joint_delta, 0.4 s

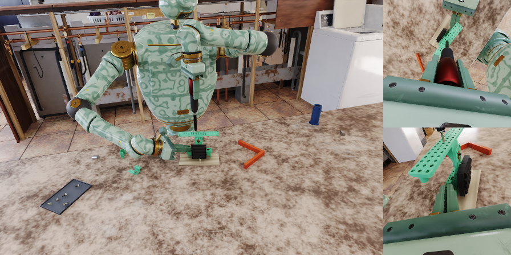R joints 64 43 -88 95 -49 47 -111, 416 -31 811, -17 93 -33, 98 18 0, 3. L joints 111 14 -79 102 147 -127 -125, 422 6 1050, 1 1 -100, -98 -18 -1, 35. Torso joints 260. Base. Camera 1264 -163 1392, -86 16 -49, 21 98 -5

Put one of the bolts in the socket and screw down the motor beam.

R501499495497495496504504 L500502499504500501502466
